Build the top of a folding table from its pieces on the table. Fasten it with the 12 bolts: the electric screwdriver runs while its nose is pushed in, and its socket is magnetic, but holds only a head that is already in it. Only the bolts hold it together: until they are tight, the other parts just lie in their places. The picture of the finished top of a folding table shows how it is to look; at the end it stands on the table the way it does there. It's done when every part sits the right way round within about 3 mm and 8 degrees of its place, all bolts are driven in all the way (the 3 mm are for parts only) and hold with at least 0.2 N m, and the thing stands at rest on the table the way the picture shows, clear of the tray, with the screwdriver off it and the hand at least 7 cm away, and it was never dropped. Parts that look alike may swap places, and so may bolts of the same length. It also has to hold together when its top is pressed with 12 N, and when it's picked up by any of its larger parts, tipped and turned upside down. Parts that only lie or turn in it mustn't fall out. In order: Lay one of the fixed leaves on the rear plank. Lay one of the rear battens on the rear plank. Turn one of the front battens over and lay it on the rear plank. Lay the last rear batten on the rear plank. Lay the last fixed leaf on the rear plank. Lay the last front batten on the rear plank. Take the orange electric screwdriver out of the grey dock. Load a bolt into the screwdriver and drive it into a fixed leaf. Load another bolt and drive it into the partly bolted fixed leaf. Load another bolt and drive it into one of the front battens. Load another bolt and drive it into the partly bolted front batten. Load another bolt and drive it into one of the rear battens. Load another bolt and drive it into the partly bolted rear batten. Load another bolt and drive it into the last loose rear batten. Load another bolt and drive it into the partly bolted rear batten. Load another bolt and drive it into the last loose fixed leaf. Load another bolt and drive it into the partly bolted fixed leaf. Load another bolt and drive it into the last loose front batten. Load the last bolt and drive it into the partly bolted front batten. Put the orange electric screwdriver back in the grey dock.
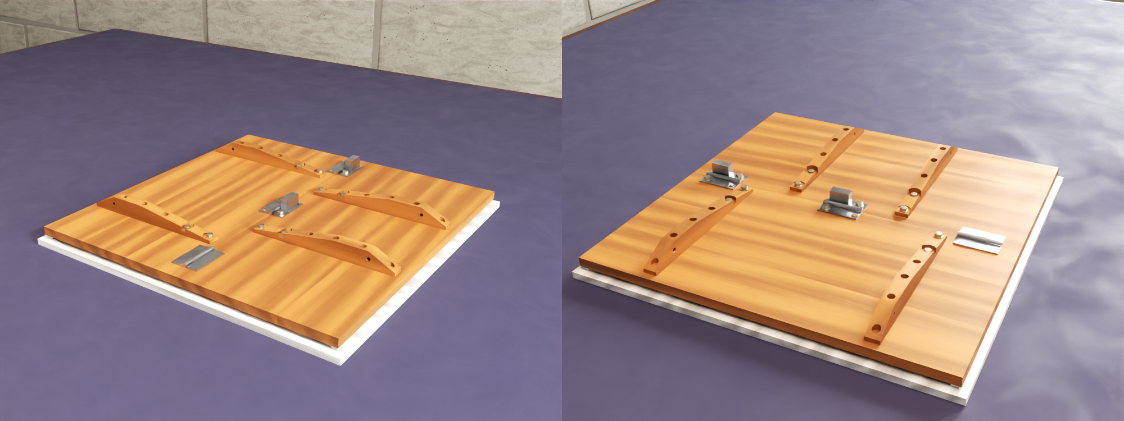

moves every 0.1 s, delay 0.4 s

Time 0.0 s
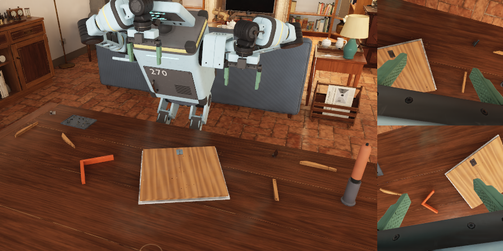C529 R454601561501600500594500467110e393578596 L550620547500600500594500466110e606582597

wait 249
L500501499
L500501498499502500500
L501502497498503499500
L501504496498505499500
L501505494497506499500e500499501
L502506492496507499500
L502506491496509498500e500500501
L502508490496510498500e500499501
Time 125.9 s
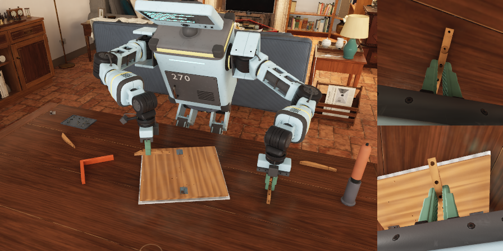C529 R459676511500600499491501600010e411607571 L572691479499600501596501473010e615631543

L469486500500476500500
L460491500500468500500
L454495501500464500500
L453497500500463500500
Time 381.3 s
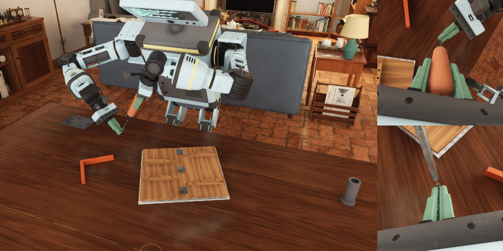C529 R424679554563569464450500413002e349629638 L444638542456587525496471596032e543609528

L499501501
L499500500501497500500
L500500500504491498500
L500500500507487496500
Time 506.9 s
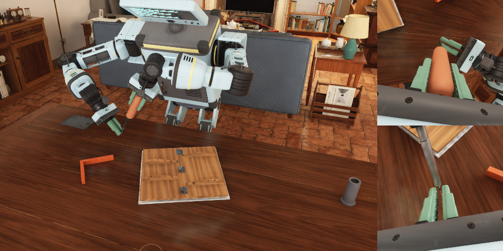C529 R424679554563569464450500413009e349629638 L443640542457587524417451527032e543605528

R490498506499498503500 L507492497500500499500
R483498511499496507500 L512491496499500498500
R472499517499492513500 L519491494498500497500
R464501523498488518500 L526492492497500495500
R458502527499485521500 L531494491496500493500e518486502
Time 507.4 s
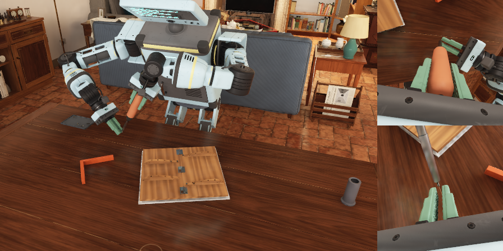C529 R423679554562570464451499413009e349629639 L444639542457587524417452527032e543605528

R453503530500483523500 L534496491496500492500
R452503531501482523500 L534497491496500492500
R451503531502481522500 L535499490495500492500
R451502531504481522500 L535498490495501492500
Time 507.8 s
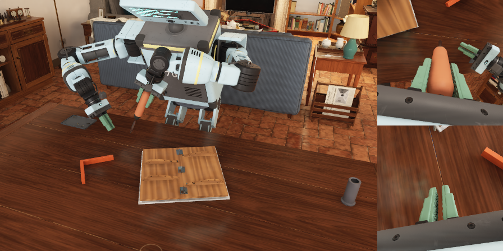C529 R407679565547584472469486406009e347621648 L455635538465592520413460529032e551600528

R452502530505481521500 L534499491496500492500
R453503528506481520500 L534500491496500491500
R457504525506482518500 L534500491495500491500
R468507520506486513500 L534500491495500492500
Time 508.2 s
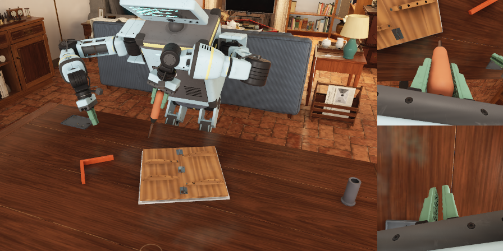C529 R385680578523596485501484401009e346616658 L471635534476596513409474532032e560596529

R479510514505491509500 L535501491495500492500
R489510507503495505500 L531504492496500493500e517495506
R496507502 L525506493497500494500
R500504500 L518509495498500495500
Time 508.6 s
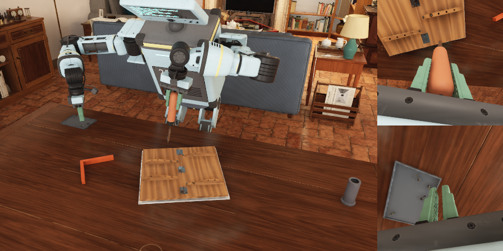C529 R367682589500600496530496405009e346613664 L486635530489599505407488533032e568594531

L511511498499500497500
L505508499499500499500
L501506500
hold
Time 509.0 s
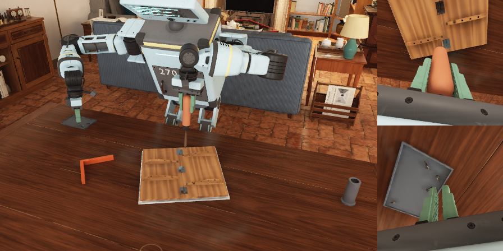C529 R364685591496600498534500406009e346613665 L497637527498600500406498534032e573593533

L500500500
hold
hold
hold
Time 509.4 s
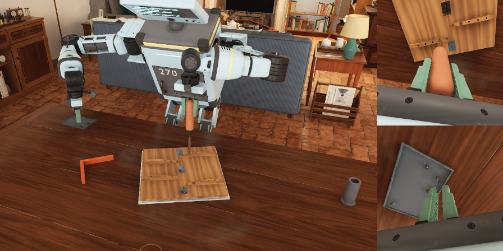C529 R364685591496600498534500406009e346613664 L499641526500600499406500534032e575595534

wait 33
L500500500
L500502500
L500504500
L500505500
L500504501
L500503501
L500503500
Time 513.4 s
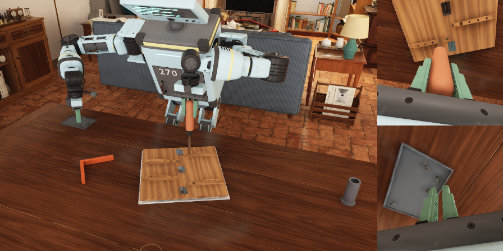C529 R364685591496600498534500406009e346613664 L499642526500600499406500534032e575596534

hold
L500501500
hold
hold
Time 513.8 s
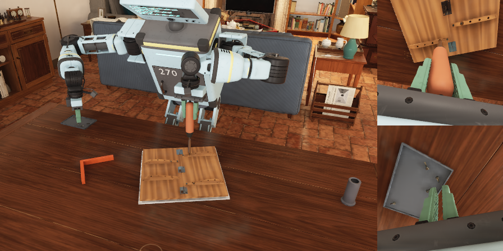C529 R365685591496600498534500406009e346613664 L499645526500600499406500534032e576597533

hold
hold
hold
hold
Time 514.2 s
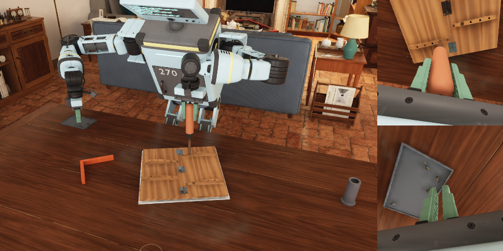C529 R365685591496600498534500406009e346613664 L499645526500600499406500534032e576597533

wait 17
R500501500 L499500500
R500503500 L499503500
R500507501 L500505500
R500510501500499500500 L500505500
R500510500 L500507500
R500509499500499500500 L500508500
R500508500 L500507500
R500506500
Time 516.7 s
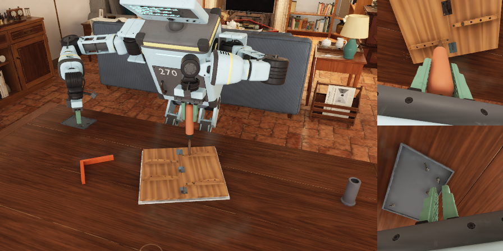C529 R365688591496600498534500406009e346614664 L499647526500600499406500534032e575598533

R500504499
R500503499
hold
R500501500500500500503
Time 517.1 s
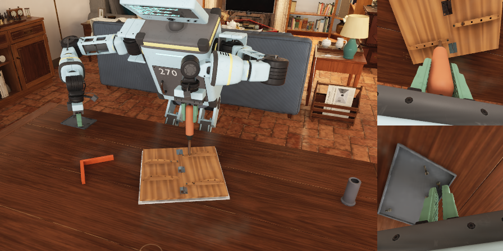C529 R365691592496600498535500406009e346615664 L499647526500600499406501534032e575598533

R500501500500500500503
R500501499500500500497 L500506500
hold
hold
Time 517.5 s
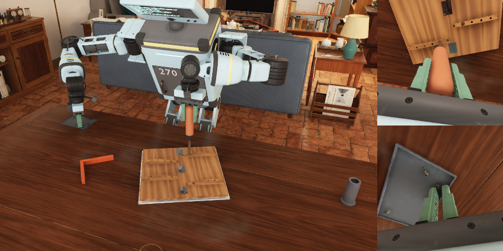C529 R365692591496600498535500406009e346615663 L499647526500600499406501534032e575598533

R501501501
R503501503
R505501505
R507501507
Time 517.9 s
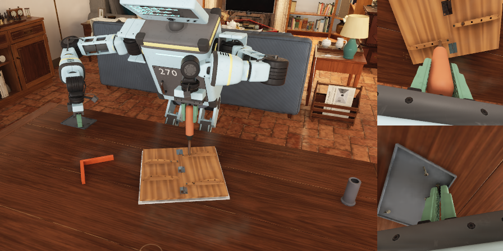C529 R365692591496600498535500406005e346615663 L499647526500600499406501534032e575598533

R507501507 L500506500
R505501505500500500505
hold
hold
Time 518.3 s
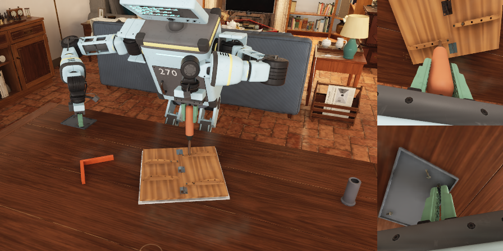C529 R366692593496600498535500406005e346615664 L498648526500600499406501534032e575598533

hold
R499500499
R498500499
R498501499 L500506500
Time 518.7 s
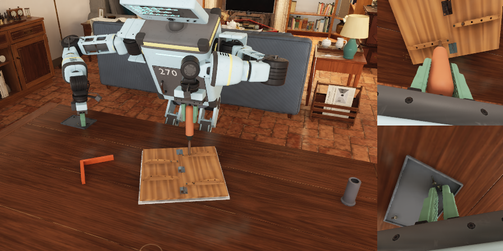C529 R368692595496600498535500406010e346615666 L498648526500600499406501534032e575598533

R499502499
R500503500
L501506499
hold
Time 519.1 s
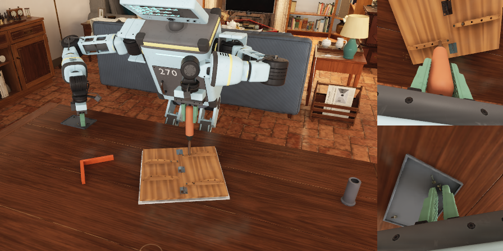C529 R367692594496600498535500406010e346615665 L498648526500600499406501534032e575598533

R500502500501500500490
L500506500
hold
hold
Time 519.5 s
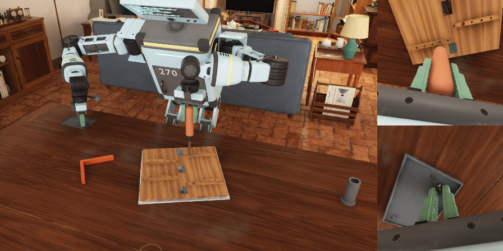C529 R367693594496600498535499406010e346615665 L499648526500600499406500534032e575598533

hold
hold
hold
hold
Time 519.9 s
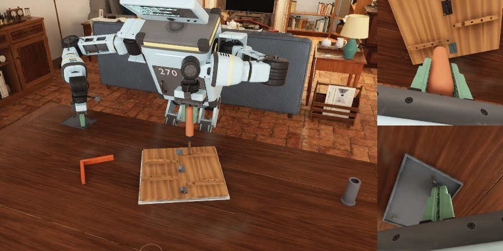C529 R367693594496600498535500406002e346615665 L499648526500600499406500534032e576599533

hold
L500506500
hold
hold
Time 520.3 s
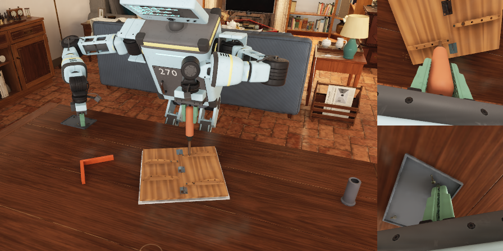C529 R367693594496600498535500406002e346615665 L499648526500600499406500534032e576599533

hold
hold
hold
hold
